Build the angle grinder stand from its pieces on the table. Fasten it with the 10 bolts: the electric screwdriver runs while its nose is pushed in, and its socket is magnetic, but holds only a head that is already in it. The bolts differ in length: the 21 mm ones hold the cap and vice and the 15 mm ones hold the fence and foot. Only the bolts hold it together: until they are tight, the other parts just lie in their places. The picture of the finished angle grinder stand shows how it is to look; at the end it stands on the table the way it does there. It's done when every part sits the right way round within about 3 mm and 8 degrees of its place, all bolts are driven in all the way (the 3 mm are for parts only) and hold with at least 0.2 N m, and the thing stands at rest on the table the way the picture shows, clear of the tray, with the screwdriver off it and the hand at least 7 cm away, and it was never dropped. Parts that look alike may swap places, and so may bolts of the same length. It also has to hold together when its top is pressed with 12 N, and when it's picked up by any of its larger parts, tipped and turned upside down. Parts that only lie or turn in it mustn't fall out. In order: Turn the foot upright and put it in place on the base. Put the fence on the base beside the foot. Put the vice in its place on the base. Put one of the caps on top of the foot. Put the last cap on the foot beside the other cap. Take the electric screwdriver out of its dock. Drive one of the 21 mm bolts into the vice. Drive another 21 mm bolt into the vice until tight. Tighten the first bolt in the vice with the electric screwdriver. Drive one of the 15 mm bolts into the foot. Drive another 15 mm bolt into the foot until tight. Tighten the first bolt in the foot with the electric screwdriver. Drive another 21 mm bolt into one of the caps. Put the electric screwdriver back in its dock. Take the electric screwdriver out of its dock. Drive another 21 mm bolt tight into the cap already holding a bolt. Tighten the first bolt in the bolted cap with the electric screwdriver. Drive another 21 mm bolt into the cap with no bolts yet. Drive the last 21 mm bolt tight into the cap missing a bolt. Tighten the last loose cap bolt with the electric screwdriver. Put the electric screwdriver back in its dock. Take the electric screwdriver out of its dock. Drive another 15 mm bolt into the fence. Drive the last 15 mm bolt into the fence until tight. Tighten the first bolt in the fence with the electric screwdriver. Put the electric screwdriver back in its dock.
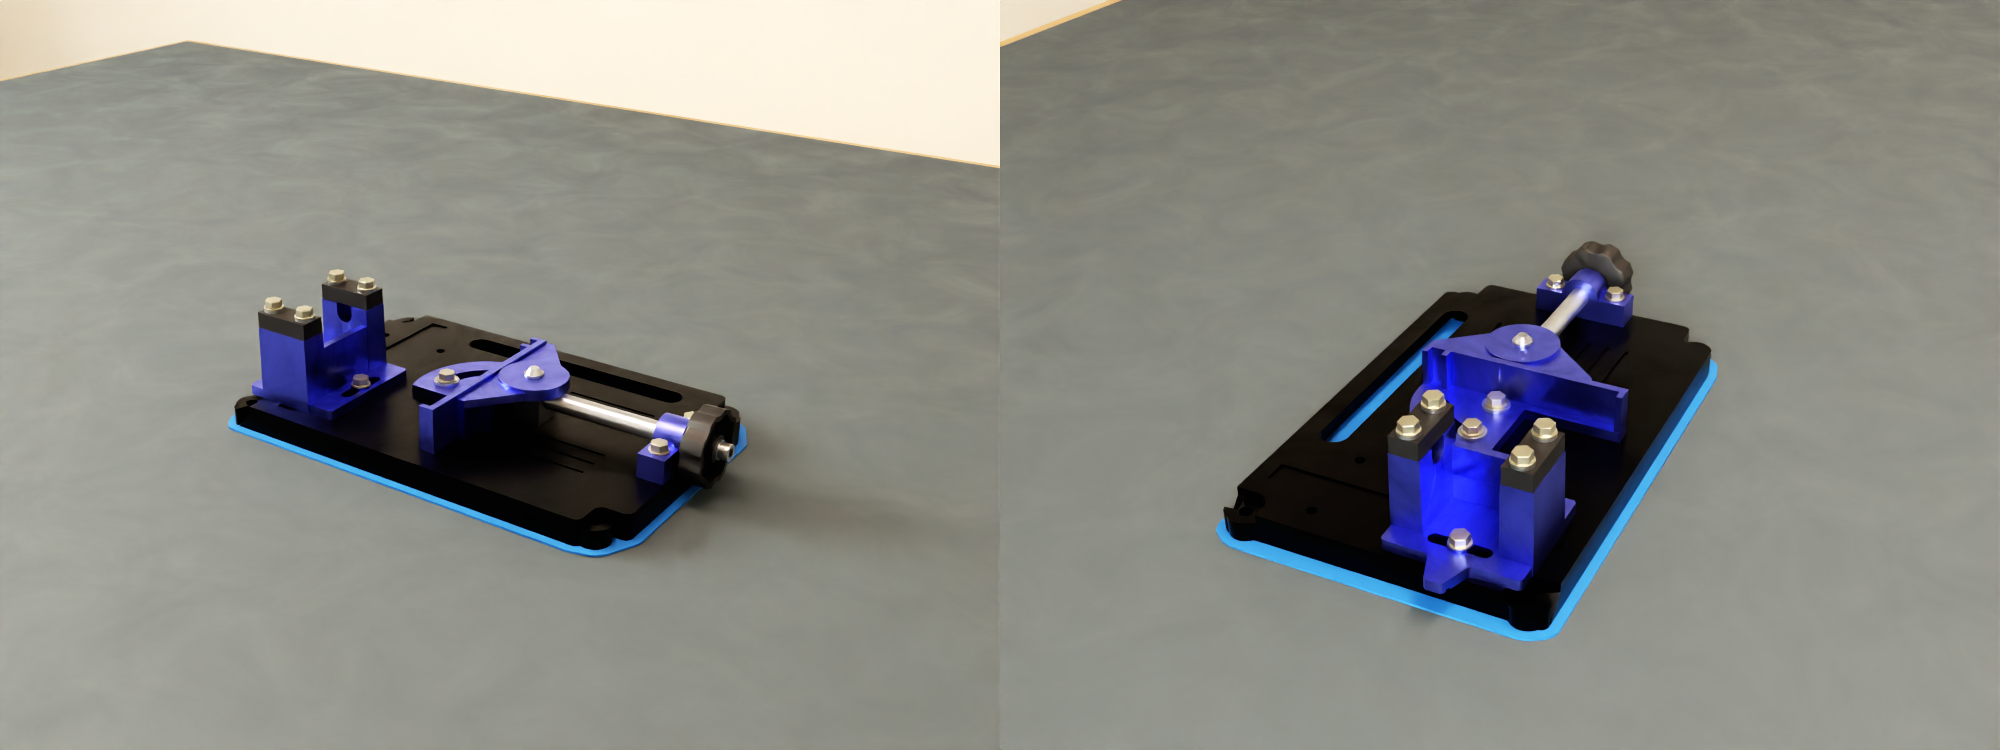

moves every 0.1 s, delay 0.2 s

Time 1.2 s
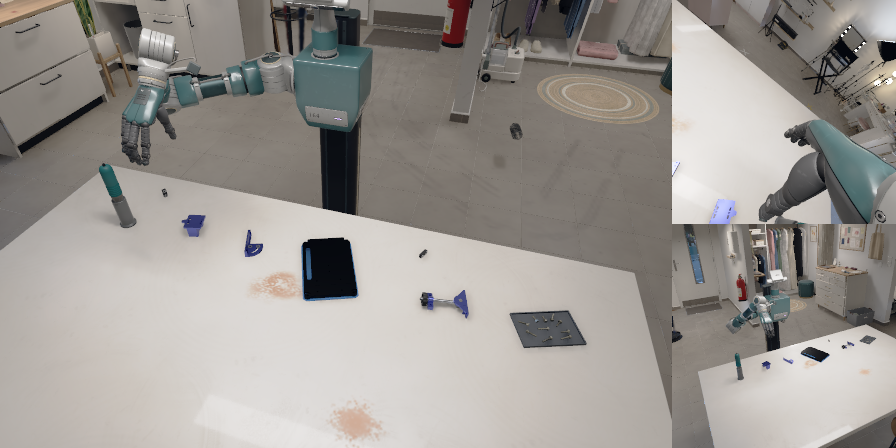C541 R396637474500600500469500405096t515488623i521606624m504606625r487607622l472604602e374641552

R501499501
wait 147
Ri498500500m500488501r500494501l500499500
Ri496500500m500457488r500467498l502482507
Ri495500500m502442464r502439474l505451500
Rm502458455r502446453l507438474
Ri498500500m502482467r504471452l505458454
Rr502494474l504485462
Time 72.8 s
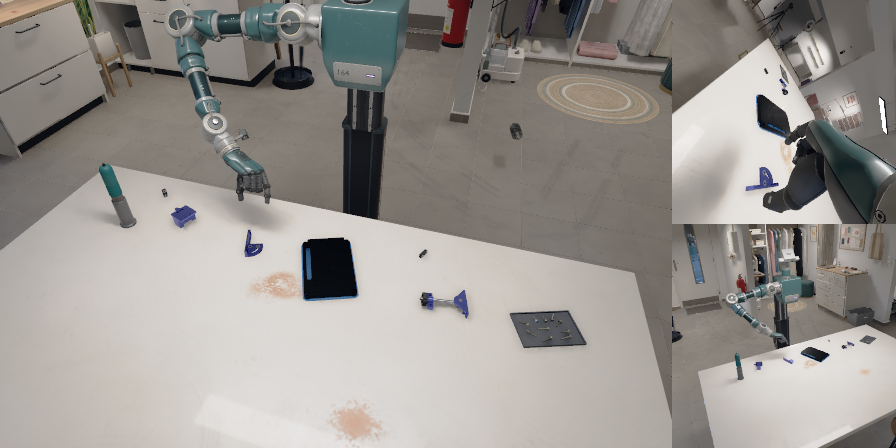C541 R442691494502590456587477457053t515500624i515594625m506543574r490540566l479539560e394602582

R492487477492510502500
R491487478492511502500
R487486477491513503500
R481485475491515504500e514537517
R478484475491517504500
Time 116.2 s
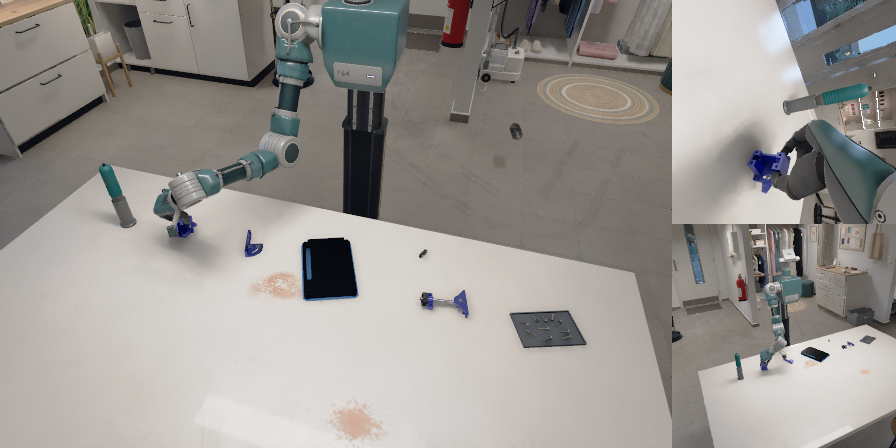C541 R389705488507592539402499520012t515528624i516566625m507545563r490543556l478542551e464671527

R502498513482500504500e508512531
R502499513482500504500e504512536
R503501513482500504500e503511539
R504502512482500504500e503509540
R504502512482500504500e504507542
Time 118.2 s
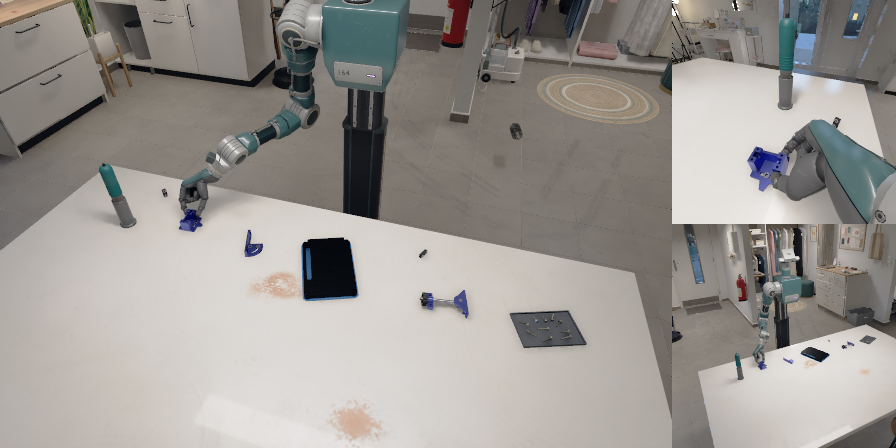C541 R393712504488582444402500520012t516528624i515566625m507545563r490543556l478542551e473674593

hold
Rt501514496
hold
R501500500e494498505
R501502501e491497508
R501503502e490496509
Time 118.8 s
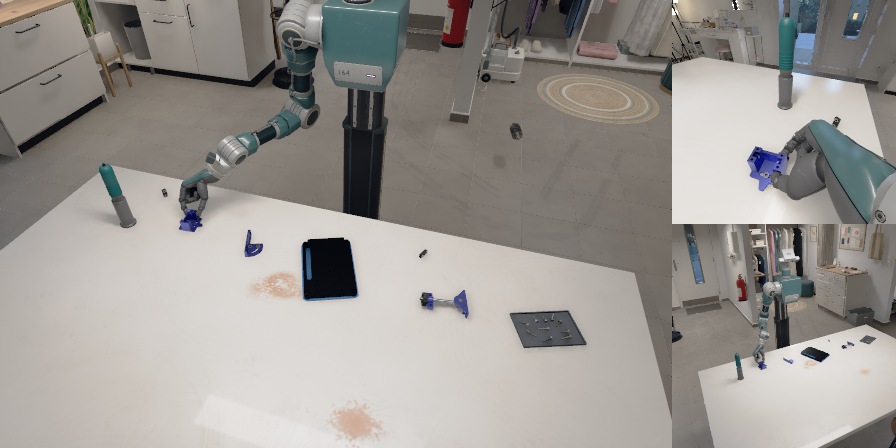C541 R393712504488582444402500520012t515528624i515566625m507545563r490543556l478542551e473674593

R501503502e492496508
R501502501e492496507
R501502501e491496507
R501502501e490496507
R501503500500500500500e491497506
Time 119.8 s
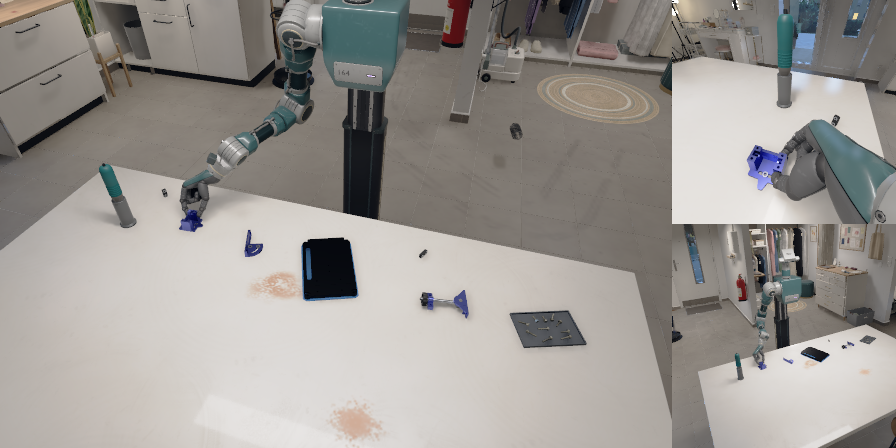C541 R393713505488582444402500520012t515528624i515566625m507545563r490543556l478542551e468672597

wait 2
Rt500512497i502488497
Rt500506499i501495499
R500499500t500499500i500501500e493497504
hold
R500499500t500498500i500501500
Rt500498500i500502500
Rt500496500i500504500
Rt500493500i500507500m500499505r500498504l501498502
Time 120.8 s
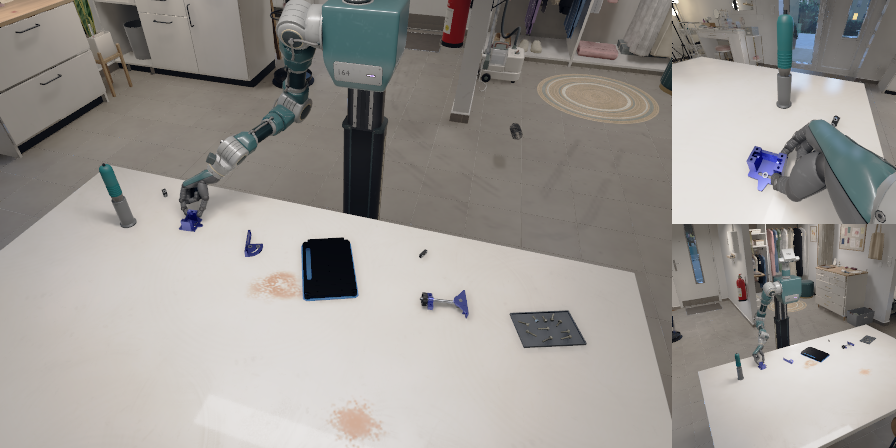C541 R393713505488582444402500520016t514526624i515568625m507545563r490543556l478542551e467671598

Rm500499506r500499504l501497503
Rm500500506r500498507l500499504
Rt501498500m500500506l500499503
Rm500500505r500499505
Rm500500504r500500502l500500502
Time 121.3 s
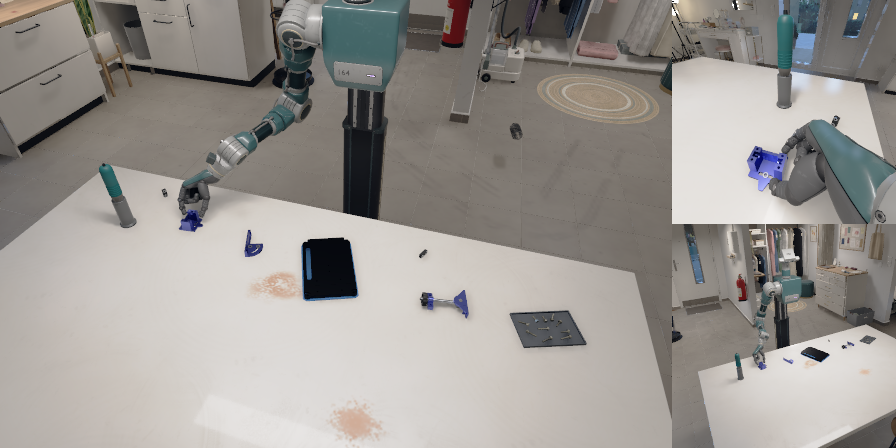C541 R393713505488582444402500520026t514519624i515575625m507544569r490541562l478540555e467671598

Rr500500502l500500502
hold
Rl500500502
hold
Rl501500502
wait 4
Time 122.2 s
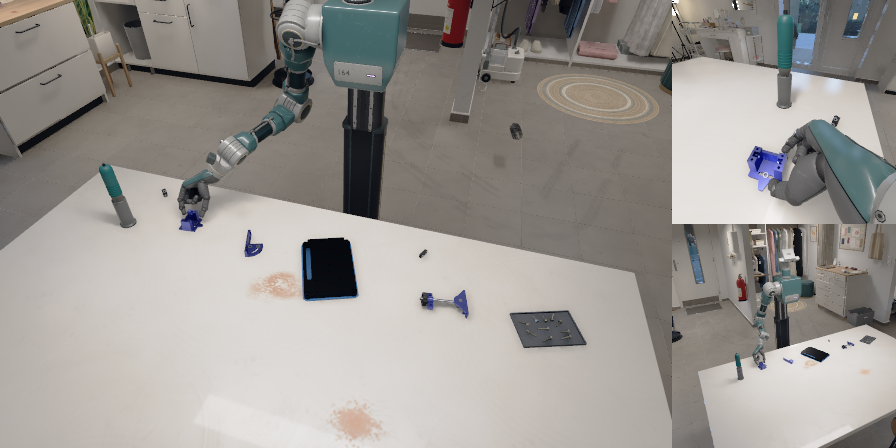C541 R393713505488582444402500520027t515518624i515575625m507544574r490540566l479539560e467671598

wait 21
R501499500
R501495500
R501490500
R501483500
R501478501e492496505
R501473501
R500472500
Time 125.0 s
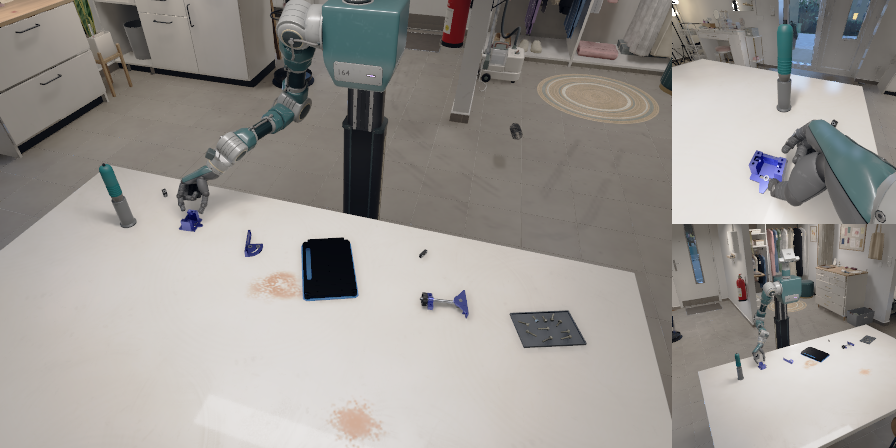C541 R393707505488582444402500520027t515518624i515575625m507544574r490540566l479539560e465670599

R501481499
R501492499
hold
hold
hold
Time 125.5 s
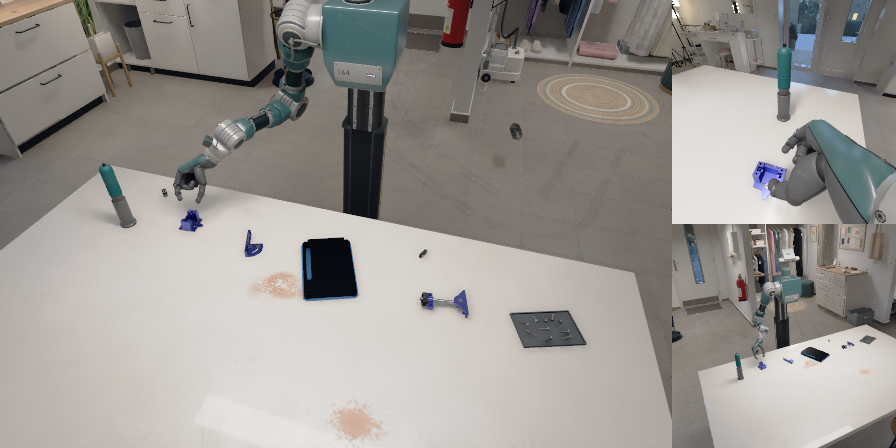C541 R393699505488582444402500520027t515518624i515575625m507544574r490540566l479539560e463670600

hold
Rt500499500i500501500
Rt500494501i501508502m499500510
Rt500483502i504519502m498511532
R501499500t500475500i506521500m499540547
Rt500477497i506518497m500553538
Ri505512497m502548517
Rm501527502
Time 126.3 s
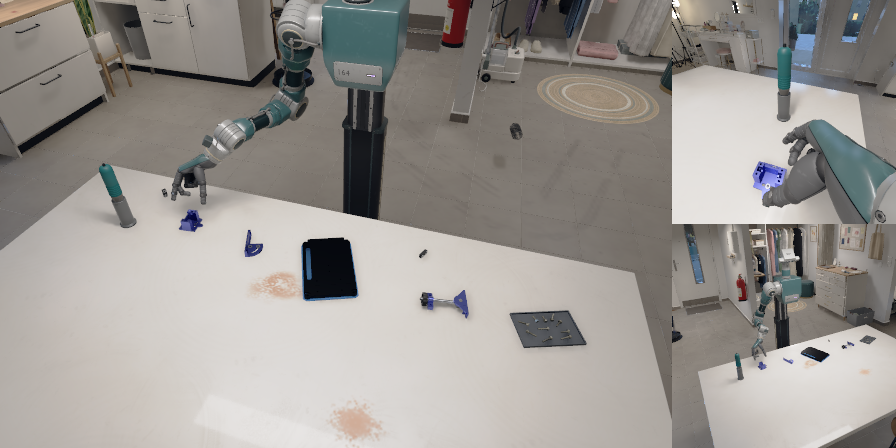C541 R393699505488582444402500520079t515494625i521599626m505579623r490540566l479539560e463670600

Rm501512499
hold
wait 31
R501498500
R501489500
R501479499e490497503
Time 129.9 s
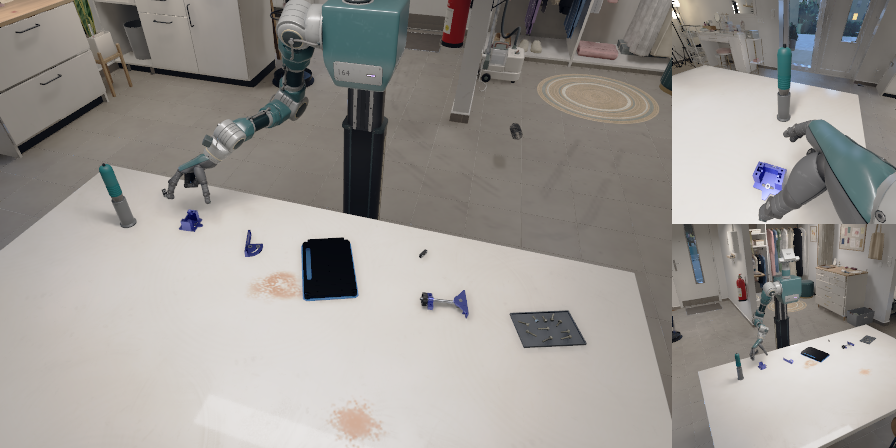C541 R393699505488582444402500520096t515488623i523605624m506606625r490540566l479539560e463670600

R501470499501497501500
R500466499502494502500
R500469498504489503500
R500476497506484504500t500509501i500493501m500496500
R499483498507482504500t500510501i500491501m500491500
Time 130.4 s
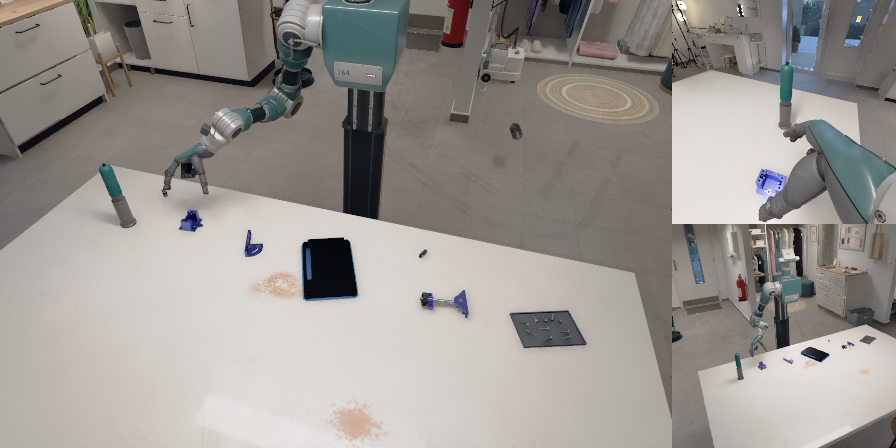C541 R393687505490583445401498515096t515488623i523605624m506606625r490540566l479539560e455667602

R499487497507482504500t500509501m500488500e467475517
R500490497506482505500t500506500i500495500m500495500
R501492496506481505500i500495500m500495500
R501494496507481504500t500507500i500497500m500498500l500500499
R500496496507482504500t500501500m500497500l499500500
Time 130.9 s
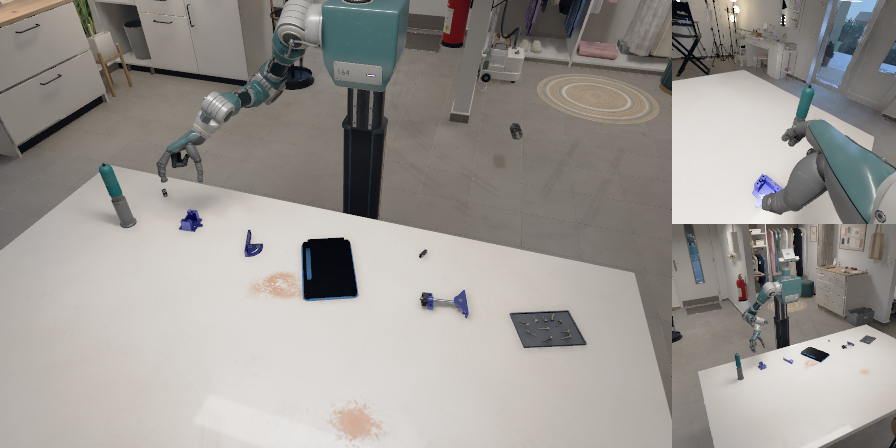C541 R392680503499588453402490483080t515500624i523595625m506595625r490540566l479539560e440655609

R499498496507482505500l499500500
R500500495506482505500l500500501
R501501495506481505500l501500500e473471504
R501503496507482504500
R500504496507482504500
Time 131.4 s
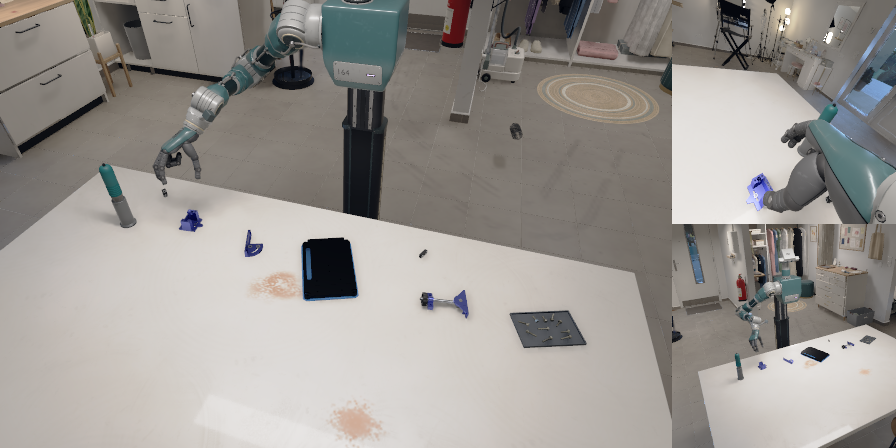C541 R392679502505593465414486452076t515502624i523593625m506592625r490540566l478539560e427642612

R500505495507482504500
R500506495506482505500
R501508496506482505500
R501510496507482504500
R501511495507481504500e476468486
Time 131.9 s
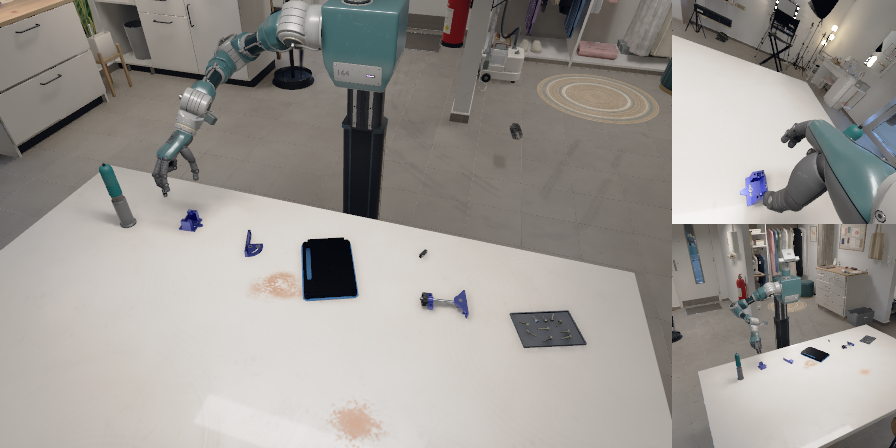C541 R392682500506597478435488425076t515502624i523593625m506592625r490540566l479539560e415628610

R500513495507482505500
R501515496506482505500e484482484
R501518497507482504500
R501520497506483504500
R501523498505486503500
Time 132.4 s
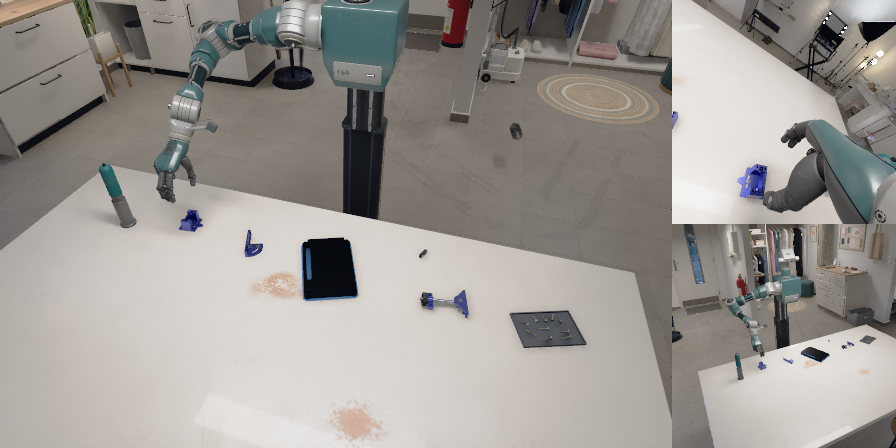C541 R392689498503600492463494407076t515502624i523593625m506592625r490540566l479539560e405616602

R502523499503490502500
R502519500
R502514500500499501500
R502508501
hold
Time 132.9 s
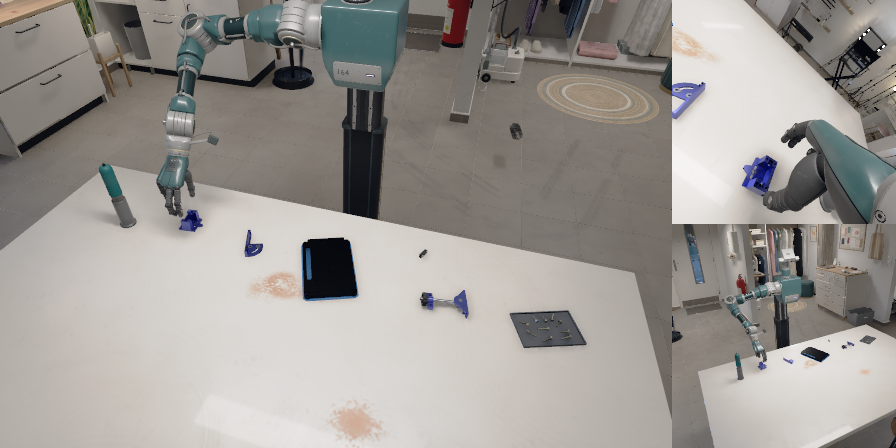C541 R392700497500600499480499402076t515502624i523593625m506592625r490540566l479539560e399610593

hold
hold
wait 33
R502500500
R502504501500499500500
R501508502
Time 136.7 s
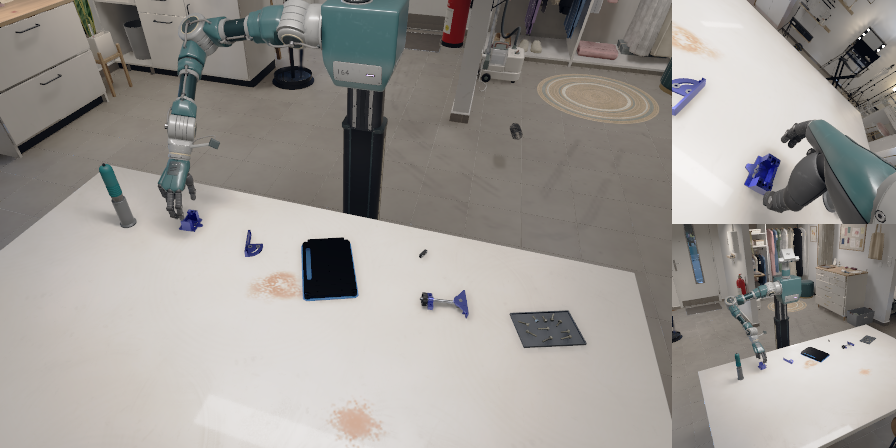C541 R392701498500600499480499402076t515502624i523593625m506592625r490540566l479539560e399611593

R500511502500498500500
R500512501
R500513501
R501516502
R502515501
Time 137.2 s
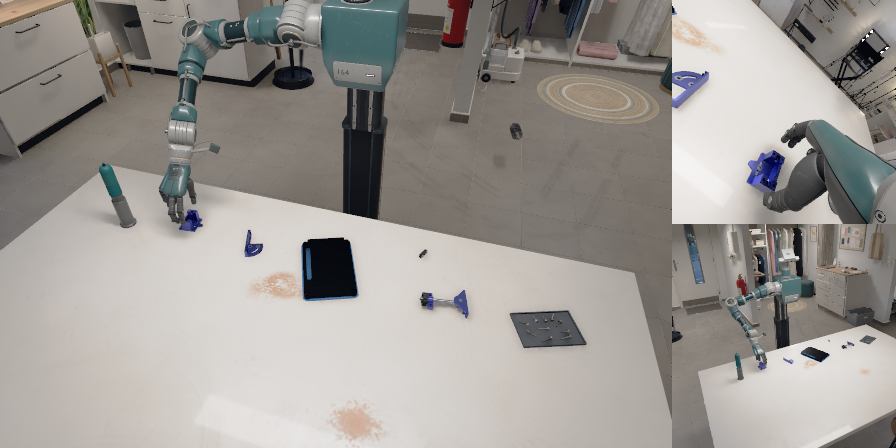C541 R391706498500600499482499402076t515502624i523593625m506592625r490540566l479539560e399613592

R502511501
R502507500
R502505501
hold
hold
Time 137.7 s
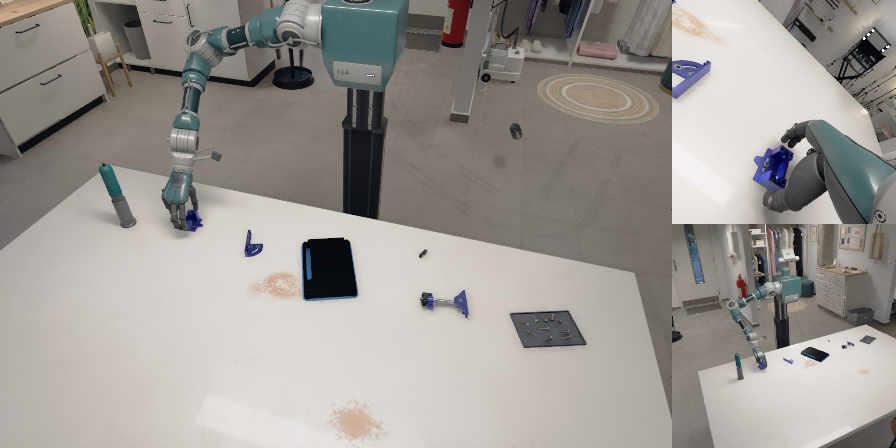C541 R391713498500600499482499402076t515502624i523593625m506592625r490540566l479539560e401621592

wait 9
Rt500506500i500495500m500495500
hold
Rt500506500i500495500m500495500
Rt500506500i500494500m500495500
Rt500505500m500495500
Rt500505500i500495500m500495500
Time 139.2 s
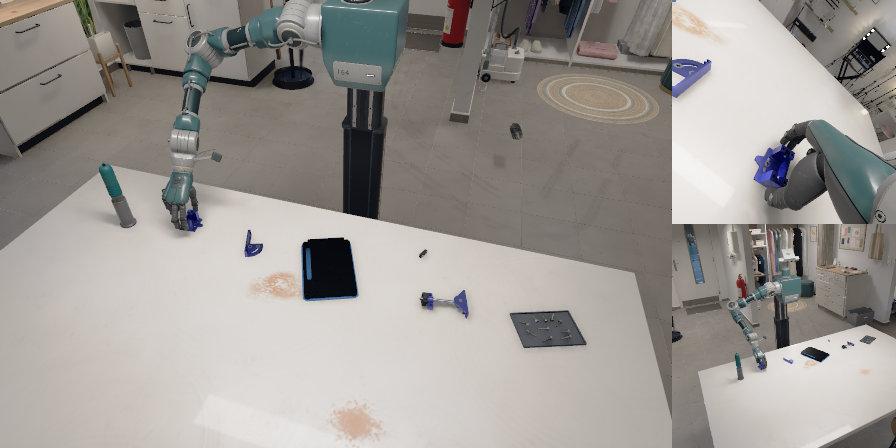C541 R391713498500600499482499402064t515508624i523587625m506587625r490540566l479539560e401621592

Rt500499500i500495500m500495500
Ri500495500m500495500
Rt500502500i501500500m500499500
Rt500510500i500499500m500499500r500500499l500500499
Rt500516499i500497500m500497499r500500497l500500497
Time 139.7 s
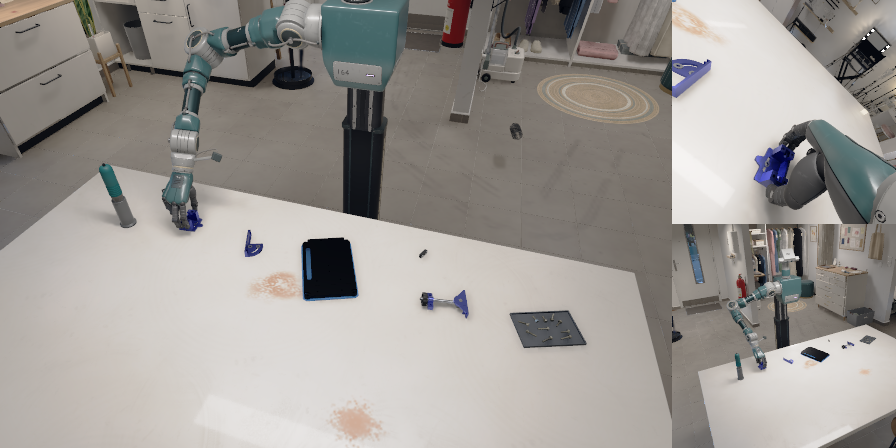C541 R391713498500600499482499402055t515509624i523580625m506580625r490540566l479539560e401621592

Rt501516499i499494500m500495499
Ri499493499m500494498r500500497l501500497
Rt501514498i499491499m500492498r500500497l501501497
hold
Rt501515498r500500497l500500498
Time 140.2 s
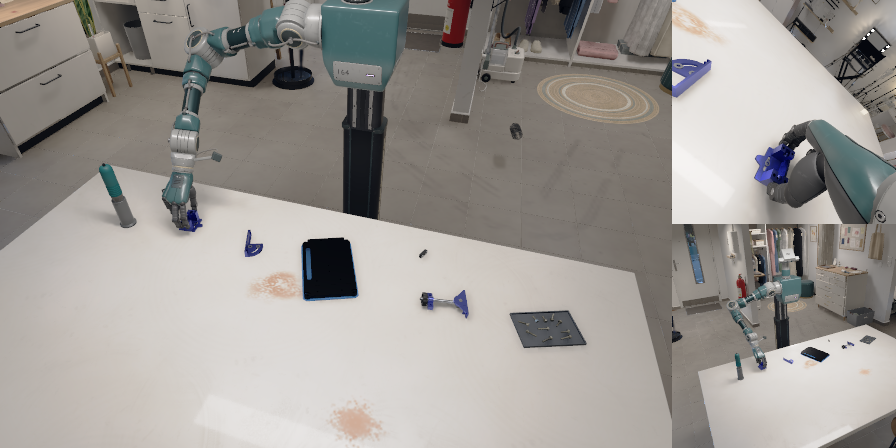C541 R391713498500600499482499402052t515513624i523581625m506581625r490540562l479539556e401621592

Rl500500498
Rr500501497l500500498
Rl500501498
hold
Rr499501499l500501499
Rl500501499
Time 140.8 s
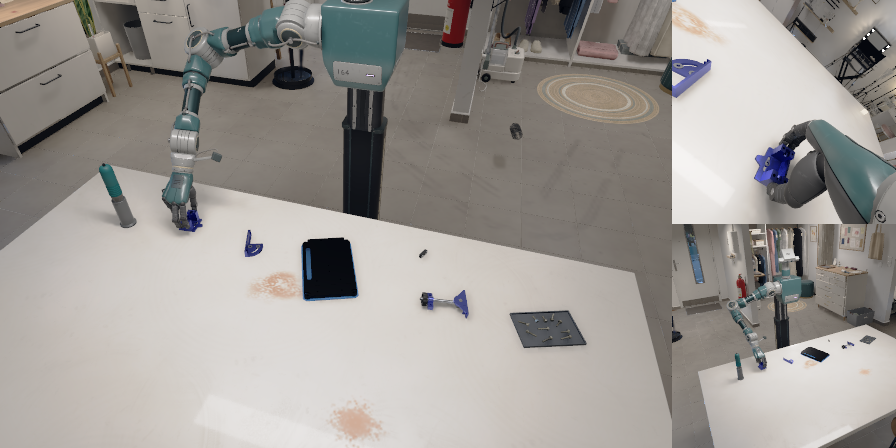C541 R391713498500600499482499402052t515513624i523581625m507581625r490541557l478541551e401621592

Rr500501499
Rr500501499
Rm499493499r500502499
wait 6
Ri500492499
hold
hold
Rm500493499
hold
hold
hold
hold
hold
R501495501
R501489501
R501482501
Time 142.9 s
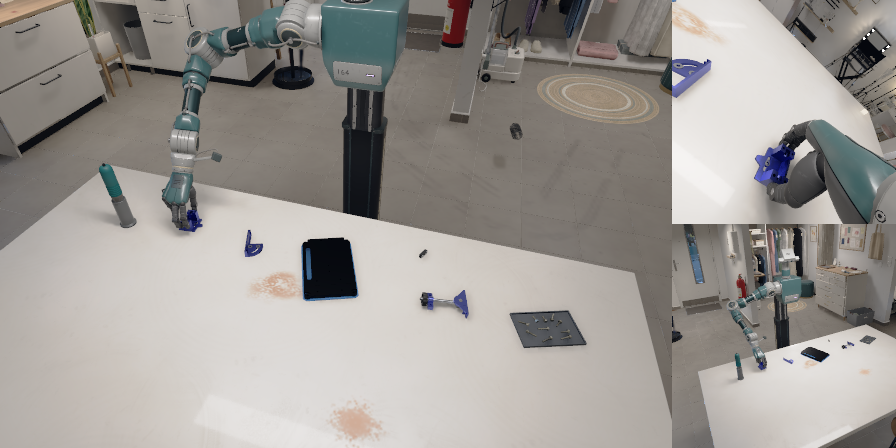C541 R391713498500600499482499402052t515513624i524580625m506581625r490543556l478542551e401620592

R502478500501501500500
R506472497504506498500
R511468493506511495500e494481495
R517467489507515493500
R522469486507516493500
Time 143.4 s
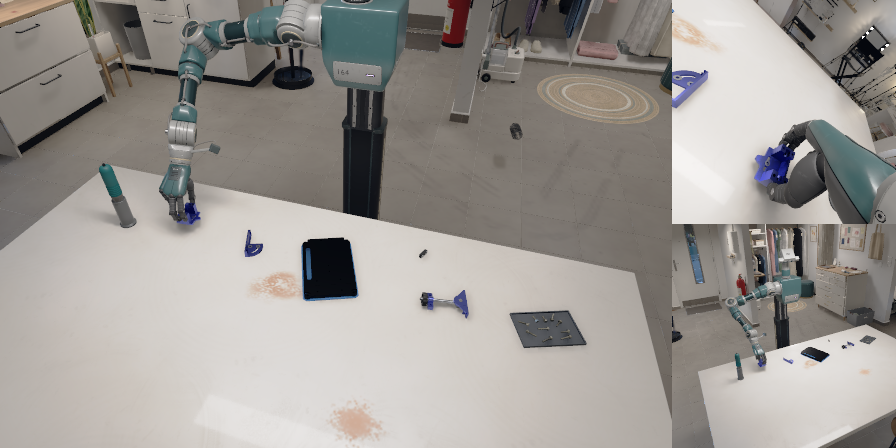C541 R392702498502600502477503403052t515513624i524580625m506581625r490543556l478542551e399611591

R529473482508517493500
R533475479508516493500
R537478477508516493500
R539480476509516494500
R543483475509515494500
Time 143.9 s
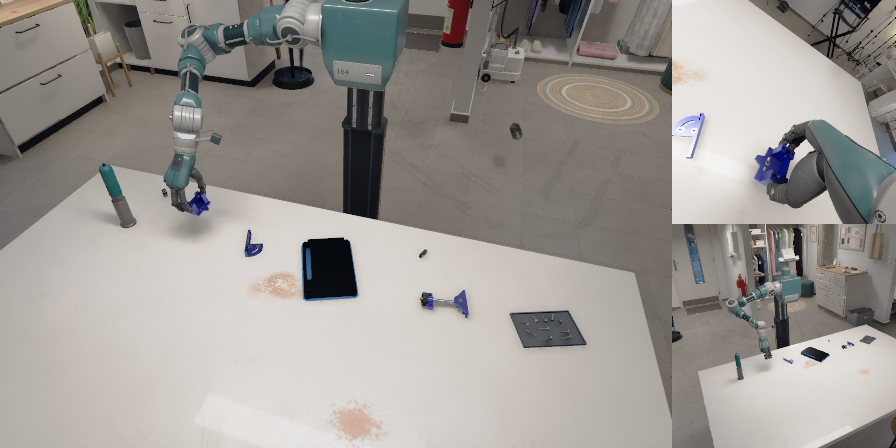C541 R406688489517598512452519414052t515513624i524580625m506581625r490543556l478542551e399622584

R545485473508514495500
R546488474508513496500
R546490474508512497500
R547491474508512498500
R548492474507511499500e522520443
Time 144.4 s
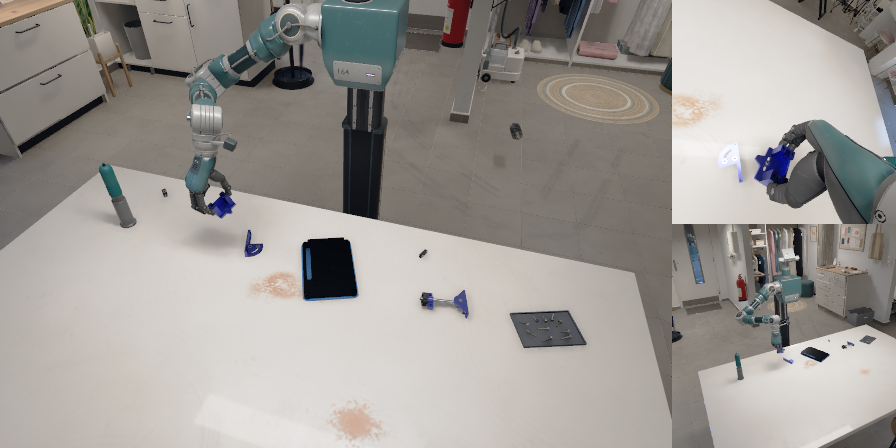C541 R428681476530593520435535433052t515513624i524580625m506581625r490543556l478542551e407643559

R548494474506510500500e515506445
R547496474506510500500e510493446
R546497474506510501500e511486447
R547498474505510503500e515483447
R548500474503509504500e518481448
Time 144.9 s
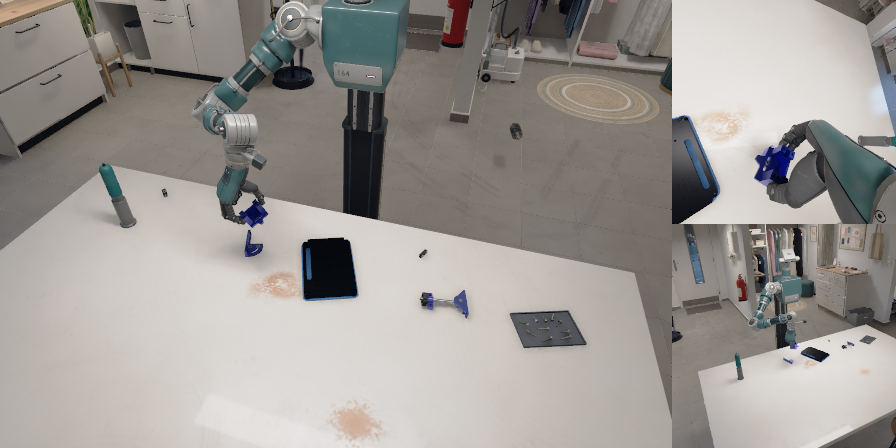C541 R451678463536590524424543451052t515513624i524580625m506581625r490543556l478542551e416646531

R549501474503509505500e522479449
R548503475502509506500e526478450
R548504476501509507500e530476452
R548507478499508509500e535475454
R549508478498509510500e541474456
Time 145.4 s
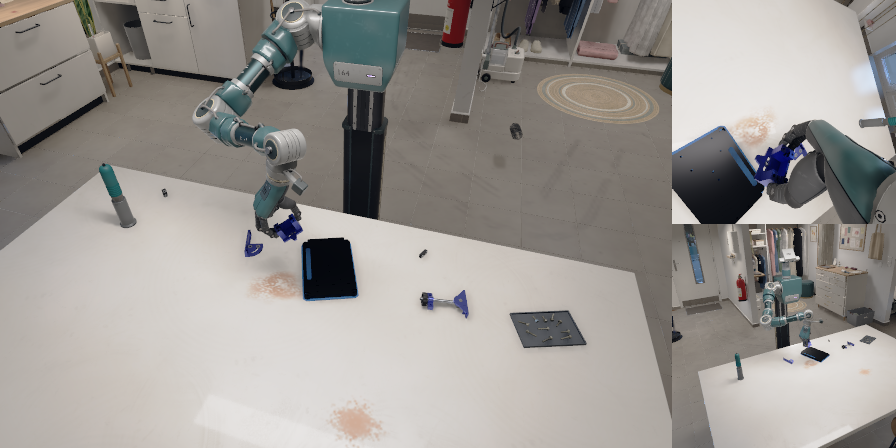C541 R475679449532592524414539467052t515513624i524580625m506581625r490543556l478542551e428635505

R548511478496509511500e549480461
R547514479494510512500
R542519483492510513500m500493499
R537525487491510514500e557508486
R527529491490509513500
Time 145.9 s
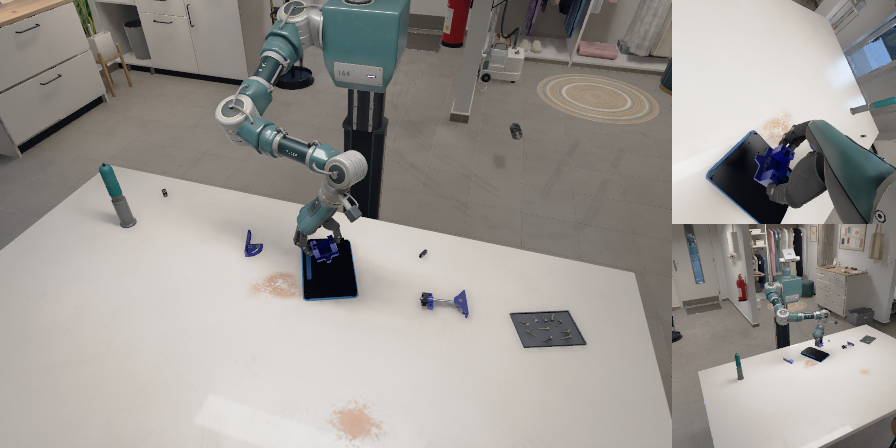C541 R498685438517597514404520480052t515513624i524580625m506581625r490543556l478542551e454629487

R519530495490508511500
R509528499493505507500
R504524501
R500519501
R500515501
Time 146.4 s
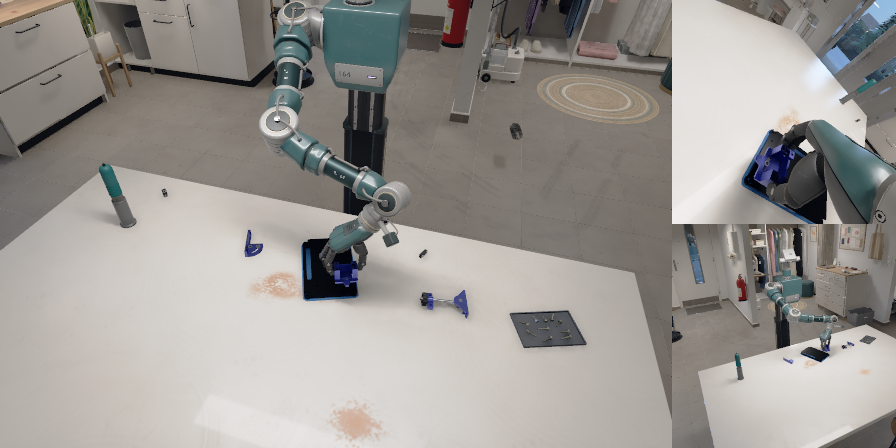C541 R508700433500600499400500492052t515513624i524580625m506580625r490543556l478542551e471634487

R500508501
R501503501
R501499501
hold
hold
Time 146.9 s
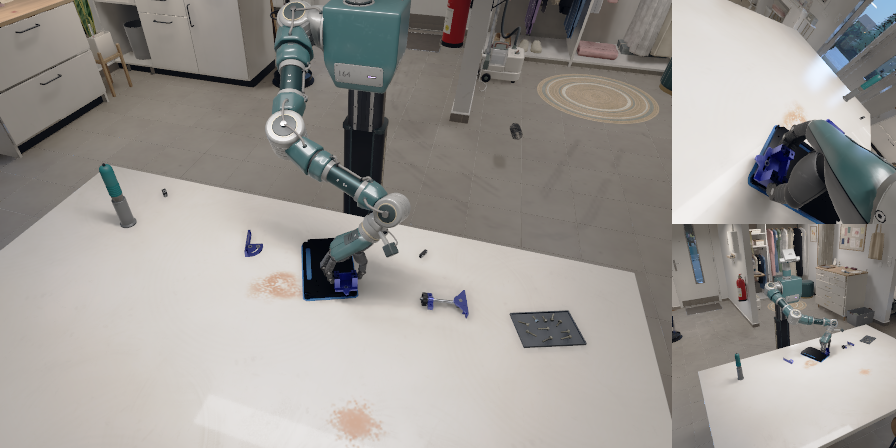C541 R508705433500600499400500492052t515513624i524580625m506580625r490543556l478542551e473636488

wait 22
Rt502515498
hold
hold
Rt501515498
hold
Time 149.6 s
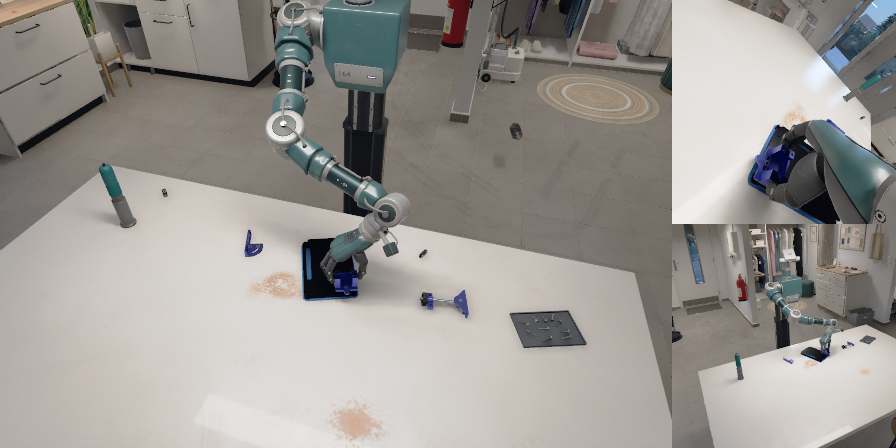C541 R508705433500600499400500492052t516513624i524580625m506580625r490543556l478542551e472636488

hold
Rt500515498
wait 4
R499500501
R497501503501500500500
R495502504503500500500
